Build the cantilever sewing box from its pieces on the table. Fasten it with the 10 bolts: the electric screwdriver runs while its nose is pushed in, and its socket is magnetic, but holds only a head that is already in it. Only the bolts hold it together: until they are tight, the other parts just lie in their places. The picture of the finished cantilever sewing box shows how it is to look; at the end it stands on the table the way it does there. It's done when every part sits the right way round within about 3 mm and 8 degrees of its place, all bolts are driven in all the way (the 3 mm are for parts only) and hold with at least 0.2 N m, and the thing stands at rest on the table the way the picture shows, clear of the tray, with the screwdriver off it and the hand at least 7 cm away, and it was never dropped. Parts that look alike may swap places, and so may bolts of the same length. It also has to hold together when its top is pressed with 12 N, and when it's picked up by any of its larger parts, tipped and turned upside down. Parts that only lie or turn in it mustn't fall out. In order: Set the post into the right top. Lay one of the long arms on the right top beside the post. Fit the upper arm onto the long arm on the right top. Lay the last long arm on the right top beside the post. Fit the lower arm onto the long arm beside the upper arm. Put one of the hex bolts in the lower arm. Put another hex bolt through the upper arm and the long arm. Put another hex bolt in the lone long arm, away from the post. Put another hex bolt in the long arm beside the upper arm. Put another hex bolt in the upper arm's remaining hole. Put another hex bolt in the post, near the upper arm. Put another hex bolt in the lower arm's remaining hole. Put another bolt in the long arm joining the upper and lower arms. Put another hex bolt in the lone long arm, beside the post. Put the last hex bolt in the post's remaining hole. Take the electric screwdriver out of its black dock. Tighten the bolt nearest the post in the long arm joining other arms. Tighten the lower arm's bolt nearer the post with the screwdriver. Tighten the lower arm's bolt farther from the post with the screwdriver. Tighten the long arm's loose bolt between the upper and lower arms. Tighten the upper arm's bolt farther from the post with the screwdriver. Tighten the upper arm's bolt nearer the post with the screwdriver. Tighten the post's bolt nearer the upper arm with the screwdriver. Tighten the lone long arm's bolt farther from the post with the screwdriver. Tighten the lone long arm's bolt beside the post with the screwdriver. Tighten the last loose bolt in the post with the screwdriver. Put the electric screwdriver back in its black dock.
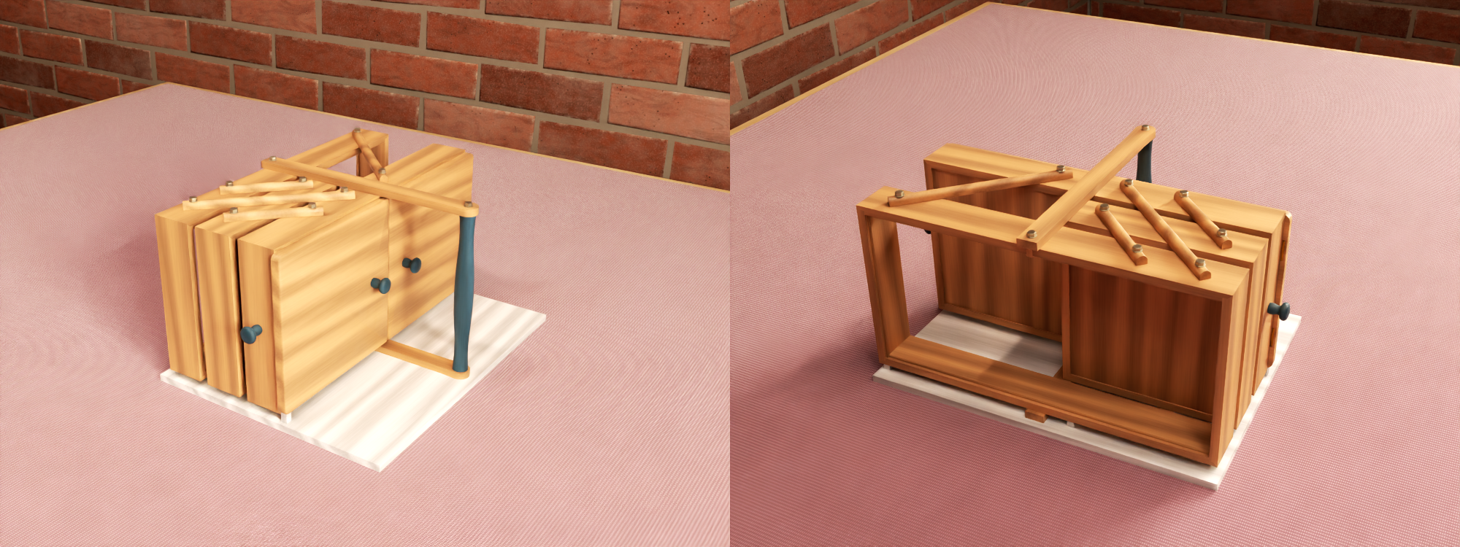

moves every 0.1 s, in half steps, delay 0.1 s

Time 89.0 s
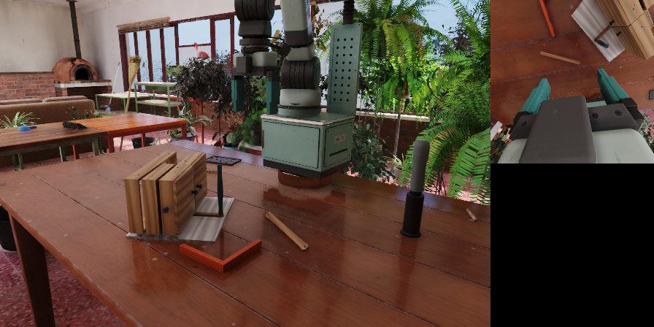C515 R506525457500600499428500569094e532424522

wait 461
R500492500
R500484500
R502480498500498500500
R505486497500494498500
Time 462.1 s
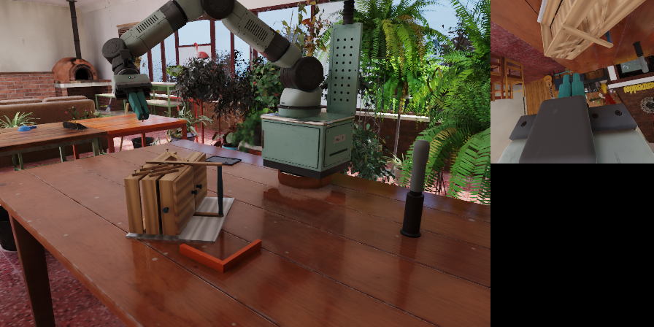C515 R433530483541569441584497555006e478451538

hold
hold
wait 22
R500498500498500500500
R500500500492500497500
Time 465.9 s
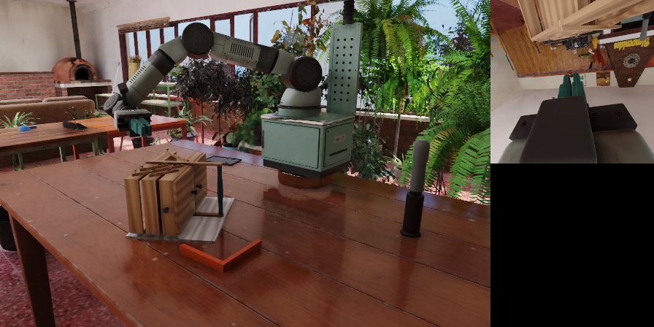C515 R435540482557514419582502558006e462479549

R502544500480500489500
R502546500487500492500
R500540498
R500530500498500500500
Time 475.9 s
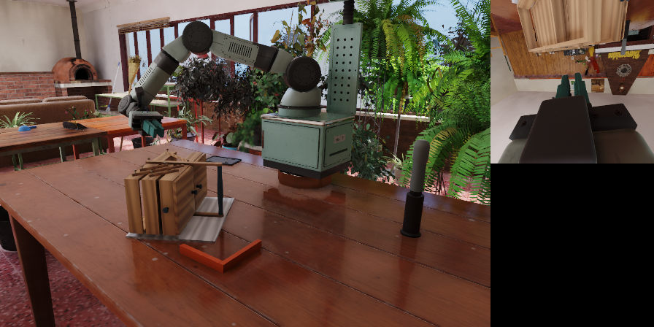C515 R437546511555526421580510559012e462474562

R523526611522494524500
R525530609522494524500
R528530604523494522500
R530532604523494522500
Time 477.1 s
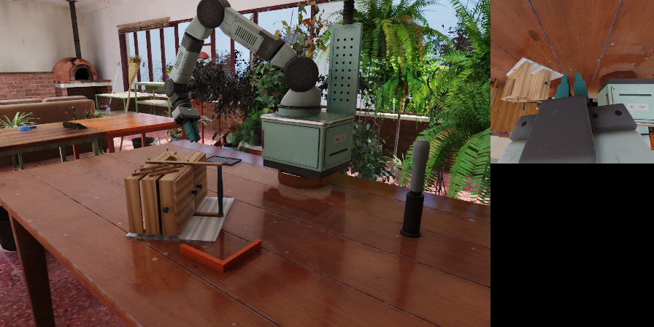C515 R455566577534582454565515575012e475452578

R549542595529492523500
R551544595529492523500
R552546593529490523500
R550550589527490521500
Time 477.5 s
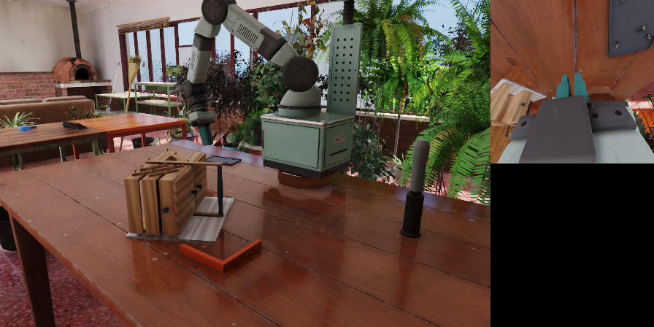C515 R465575598522594473559510580012e479449584

R549556583527492521500
R543558570523492518500
R532558550518494513500
R518556529511496508500
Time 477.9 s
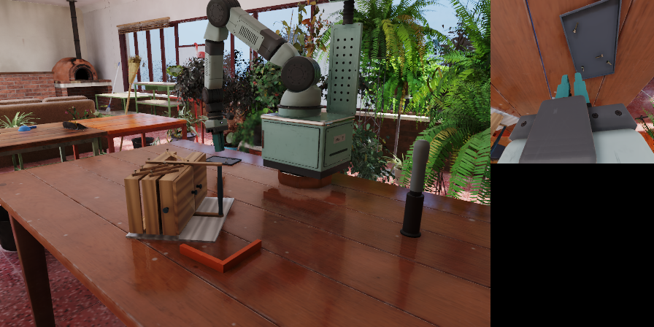C515 R474585613511599489553504585012e482451596

R506546511506498503500
R501530504
R498516500
hold
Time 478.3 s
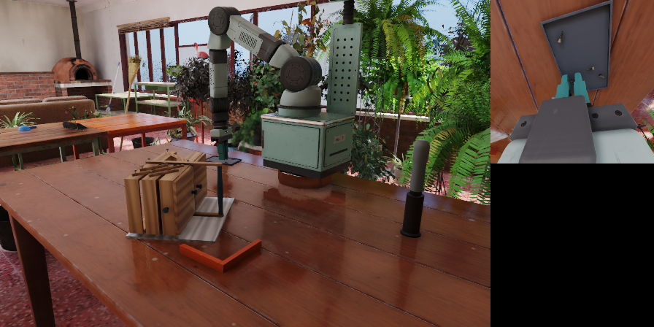C515 R477595618506600496551500586012e482457604

hold
hold
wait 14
R500502500
R500504500500502500500
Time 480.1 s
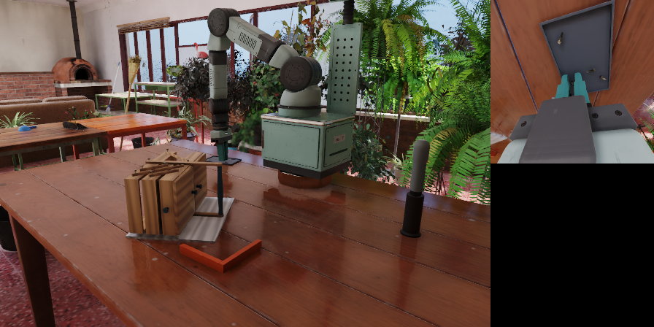C515 R477596618506600496551500586012e482458604

R500508500
R500508500
R500508500
R500506500
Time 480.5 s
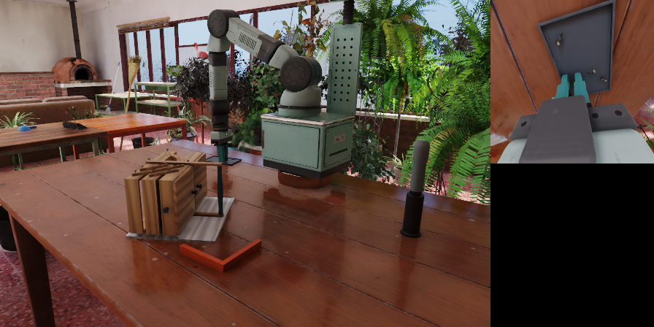C515 R477598618506600496552500586012e481459605

hold
hold
R500500498500500500488
hold
R500500500
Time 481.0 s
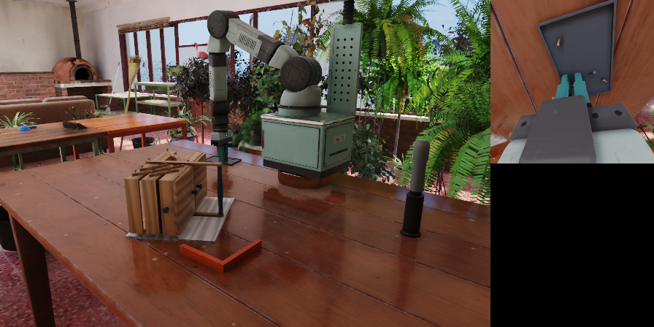C515 R477598618506600496552500586012e481460605

hold
hold
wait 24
R500496500
R500486500
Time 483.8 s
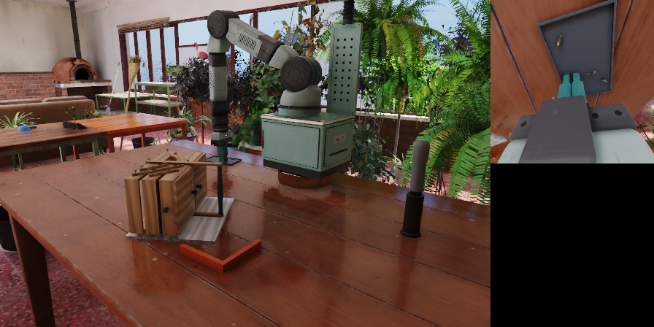C515 R477598618506600496552500586006e481460605

R495468495
R486448486502500502500
R470438471501498504500
R453436452501496506500
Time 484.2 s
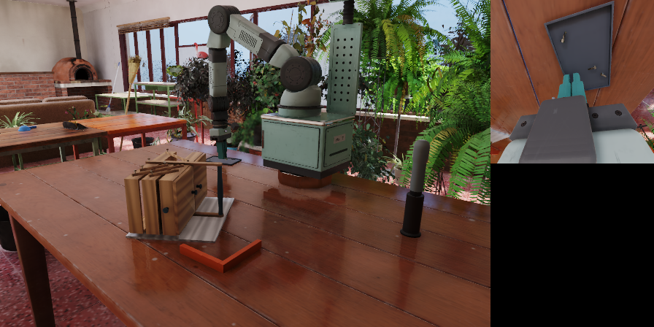C515 R476592617505600497551500586006e482454601

R440440436503496509500
R435444427504496511500
R438452421504496513500
R438456417504496515500
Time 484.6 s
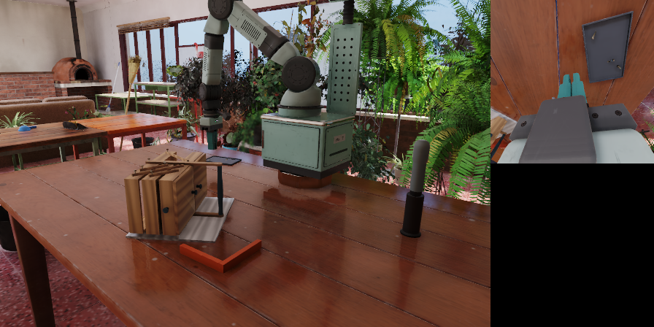C515 R467581607500600498550501587006e484444586

R439460411506496515500
R442460410505496517500
R446462406505496519500
R453462405507496519500
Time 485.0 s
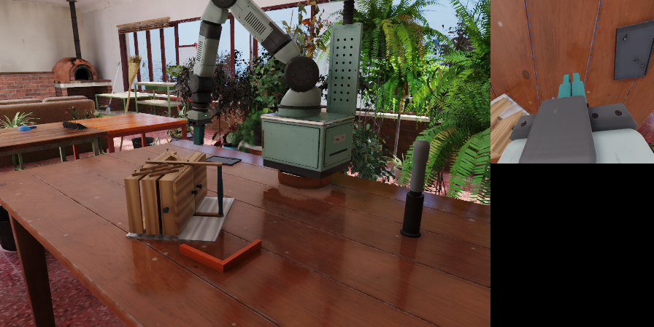C515 R453571587489599502546503589006e487437571

R455464400509496522500
R460466398509496522500
R466470399509496522500
R468470396508496524500
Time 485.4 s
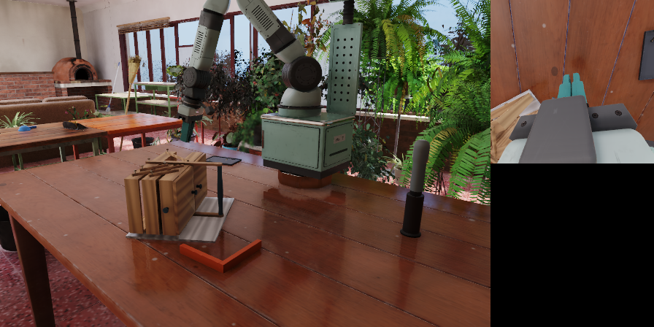C515 R444564567474596507543505590006e492433555

R473470394508496526500
R478470395510496526500
R481470394510496526500e549504395
R485472394512496526500e558512392
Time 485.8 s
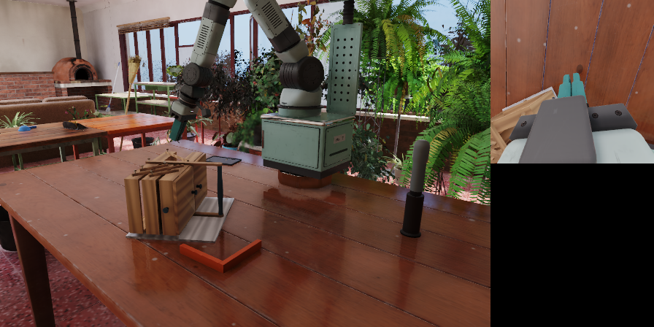C515 R439558546458590511540507591006e499432536

R489472391512496526500
R496474388512496528500
R502474389512498528500e579532397
R507476392512498528500
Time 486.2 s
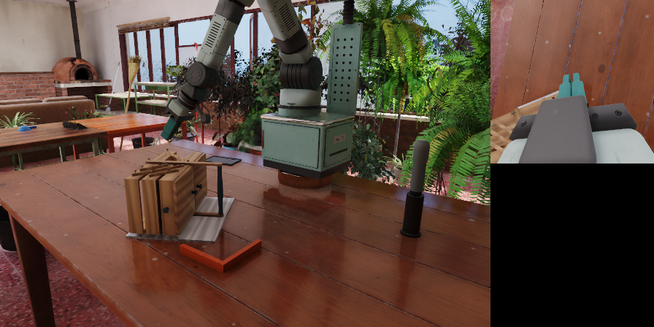C515 R437552524442579517536507593006e513435514

R512476390513498531500
R517478393513498531500
R523480394513498531500
R527480397513498531500
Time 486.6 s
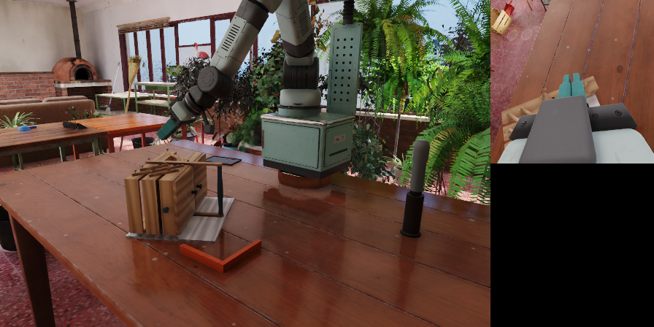C515 R439547502427564522534506594006e527442498

R531482396513498531500
R535486396513498532500
R541492397515498533500
R542500403513500532500
